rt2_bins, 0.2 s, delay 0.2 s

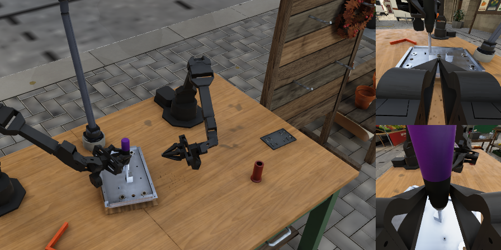R 321 -36 954, -6 94 -33, 100 7 1, 31. L 361 120 899, -42 -89 -20, -90 43 0, 2. Camera 1455 -764 2194, -58 52 -63, 63 77 7

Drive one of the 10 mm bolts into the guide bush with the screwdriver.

0 128 128 133 127 129 128 174 128 128 128 128 128 128 255
